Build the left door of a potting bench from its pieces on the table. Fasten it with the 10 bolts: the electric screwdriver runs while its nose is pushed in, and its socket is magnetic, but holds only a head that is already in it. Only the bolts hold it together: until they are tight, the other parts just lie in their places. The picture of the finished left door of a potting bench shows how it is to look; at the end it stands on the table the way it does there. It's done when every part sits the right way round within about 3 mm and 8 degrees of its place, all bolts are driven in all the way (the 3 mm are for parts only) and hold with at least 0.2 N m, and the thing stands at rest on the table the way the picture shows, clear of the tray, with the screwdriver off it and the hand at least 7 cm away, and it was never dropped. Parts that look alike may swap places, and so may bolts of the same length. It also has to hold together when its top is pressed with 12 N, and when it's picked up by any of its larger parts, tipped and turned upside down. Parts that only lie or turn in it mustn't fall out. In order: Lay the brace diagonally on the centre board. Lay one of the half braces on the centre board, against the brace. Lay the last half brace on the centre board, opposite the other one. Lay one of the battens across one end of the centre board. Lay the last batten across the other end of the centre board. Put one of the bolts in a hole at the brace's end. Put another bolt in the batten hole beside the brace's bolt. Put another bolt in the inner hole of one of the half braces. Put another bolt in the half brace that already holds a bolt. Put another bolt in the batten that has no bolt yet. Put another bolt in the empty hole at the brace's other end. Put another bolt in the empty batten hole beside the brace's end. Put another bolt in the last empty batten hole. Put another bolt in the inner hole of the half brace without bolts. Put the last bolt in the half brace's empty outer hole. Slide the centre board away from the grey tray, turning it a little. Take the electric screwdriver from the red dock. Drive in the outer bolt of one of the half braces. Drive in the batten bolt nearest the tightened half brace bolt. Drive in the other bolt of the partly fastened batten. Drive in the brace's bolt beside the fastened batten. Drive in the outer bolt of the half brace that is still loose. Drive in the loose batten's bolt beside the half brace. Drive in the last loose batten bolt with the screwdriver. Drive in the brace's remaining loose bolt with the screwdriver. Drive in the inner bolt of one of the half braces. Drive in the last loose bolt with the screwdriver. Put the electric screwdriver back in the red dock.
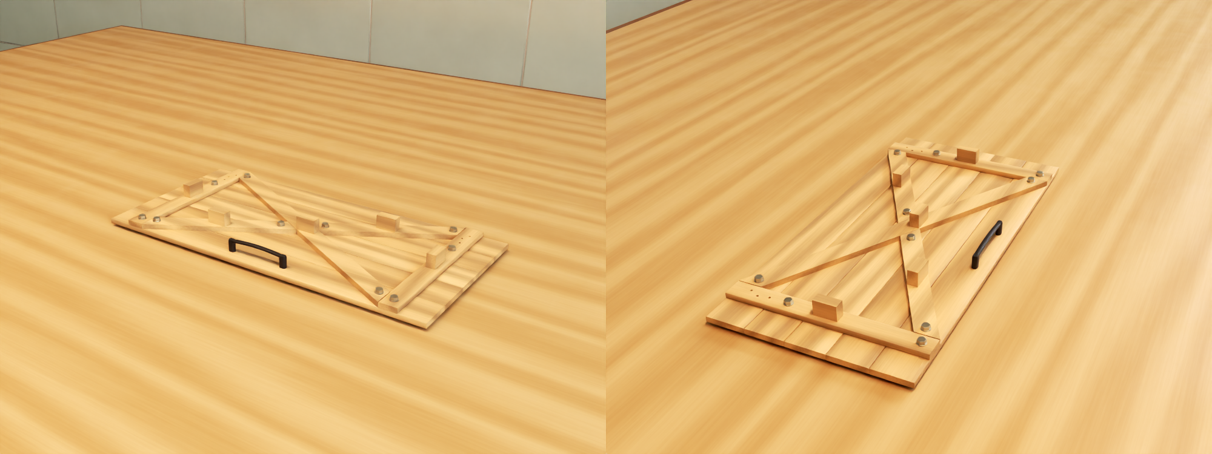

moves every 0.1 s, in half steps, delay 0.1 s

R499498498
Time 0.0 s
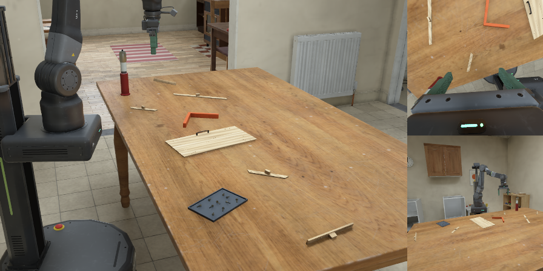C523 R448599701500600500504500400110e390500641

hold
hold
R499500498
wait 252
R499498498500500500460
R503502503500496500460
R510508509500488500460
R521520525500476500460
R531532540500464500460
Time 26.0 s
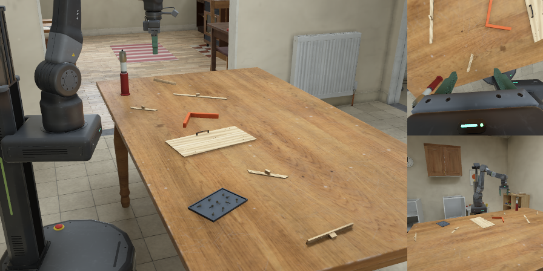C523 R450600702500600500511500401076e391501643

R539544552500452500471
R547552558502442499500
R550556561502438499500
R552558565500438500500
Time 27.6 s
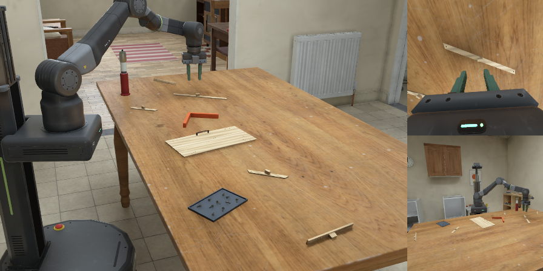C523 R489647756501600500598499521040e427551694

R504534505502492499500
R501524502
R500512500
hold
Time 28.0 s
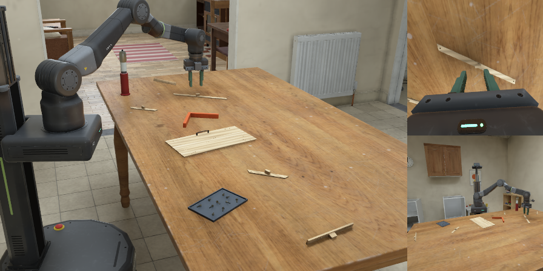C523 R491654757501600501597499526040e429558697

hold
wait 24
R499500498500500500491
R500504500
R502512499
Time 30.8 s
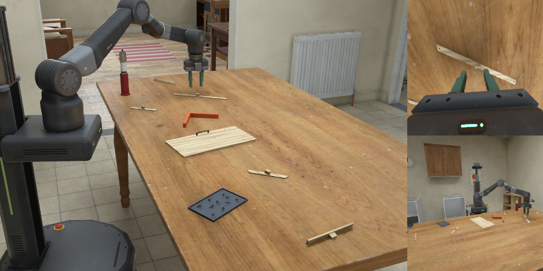C523 R491655757501600501597499526040e430558697

R506522498500502500500
R508528497
R506532500499502498500
R503530501
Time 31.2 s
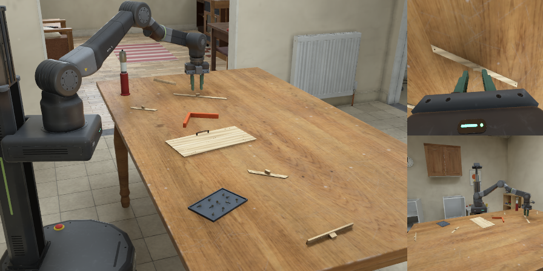C523 R492659757501600501597499525031e431562698

R500524500
R499516498
R497508499
R497502499
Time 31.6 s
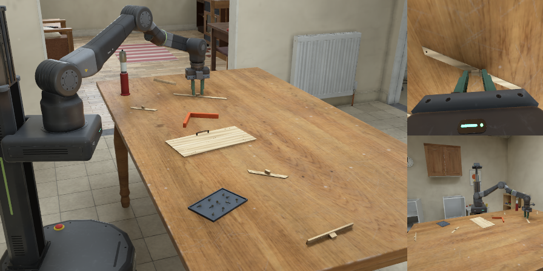C523 R493665758502600500597498524031e432566700

R497500499
R498500501500500500479
hold
hold
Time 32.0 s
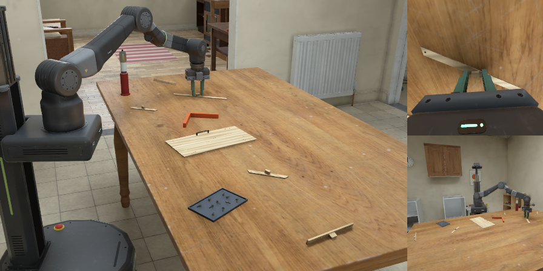C523 R493666758502600500597498524031e432566700

hold
hold
hold
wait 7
R499488498
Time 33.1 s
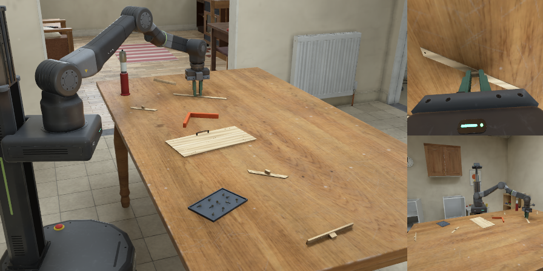C523 R493666758502600500597498524017e432566700

R499474498
R498458494
R497448486
R501446466500498500500
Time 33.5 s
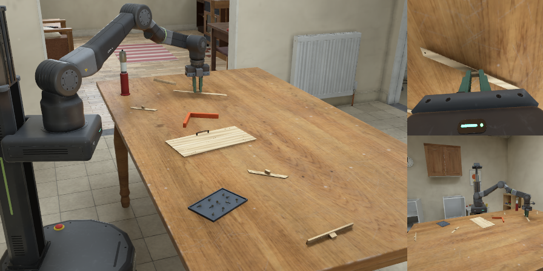C523 R493660757502600500597498524017e431564699

R504450444
R505466422500496500500
R506484407500494500500
R507494396500494500500
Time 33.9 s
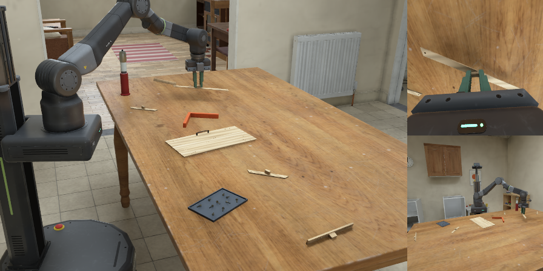C523 R494652744502600501596498527017e431551692

R509494391500494500500
R509494389500494500500
R509496391498494501500
R508496392498494501500
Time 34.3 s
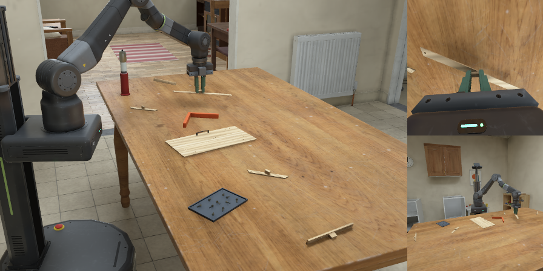C523 R496651721502600501595498531017e433539680

R508496394500494500500
R506496394500494500500
R504496395498494501500
R504494395498494501500
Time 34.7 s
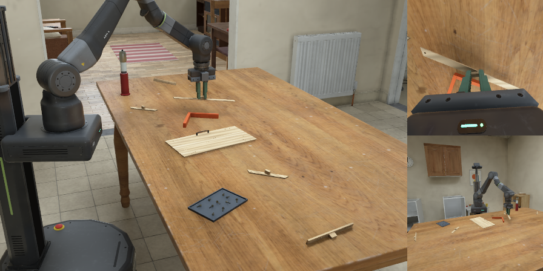C523 R498651699502600501593498536017e435532669

R506494394500494500500
R508496394500494500500
R508496394500494500500
R509496396499494498500
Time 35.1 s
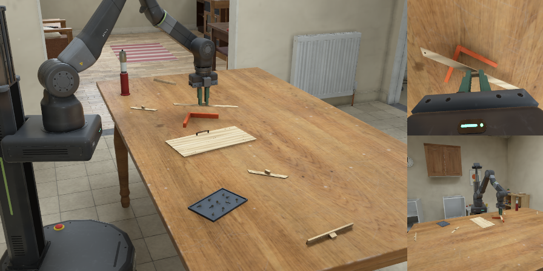C523 R500650676501600501592498540017e437526658

R507496396499494498500
R508498398498494501500
R507496396498494501500
R507494396500494500500
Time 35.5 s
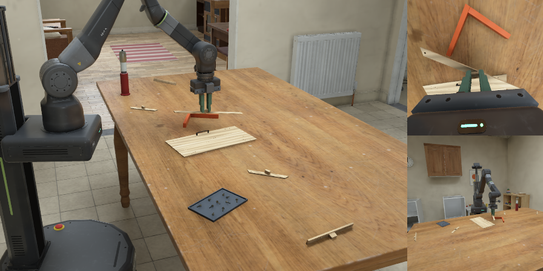C523 R502650654502600500590498544017e439523646

R508492394500494500500
R508496398498494501500
R506500405497494499500
R503510421499496498500
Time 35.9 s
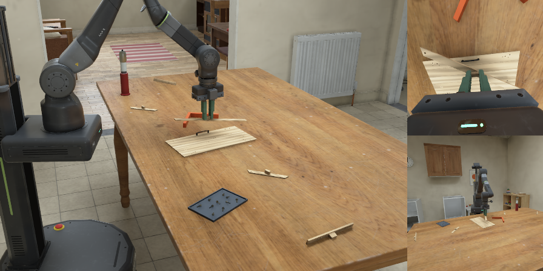C523 R504649632501600500588499548017e441522635

R500520439500496500500
R500530464
R501536485
R501530496
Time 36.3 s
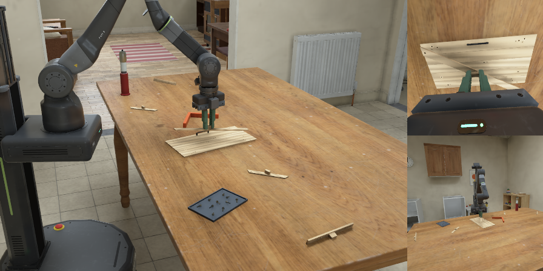C523 R505654621501600500586499550017e445524628

R499520498
R498510501
hold
hold
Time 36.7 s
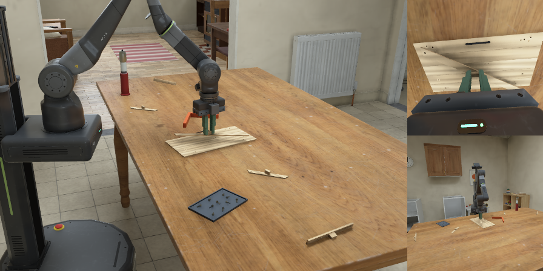C523 R505659621502600500586499550017e448527628

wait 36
R499502503
R498504507
R497504510498502501500
R496506508
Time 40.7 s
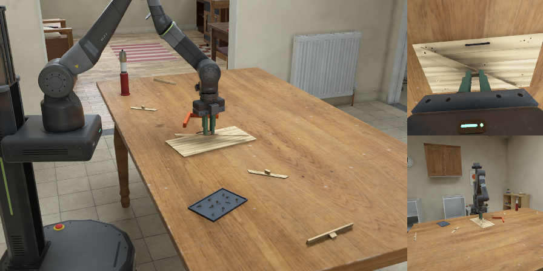C523 R505659621502600500586499550017e448527629

R498508505
R501510502
R500510500
R499508498
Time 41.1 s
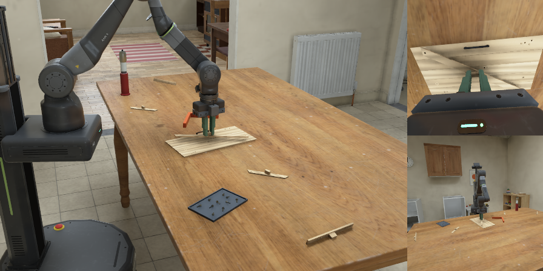C523 R505661623501600499587499549017e449528630

R499506498
R500504500
R498504501
R498504501
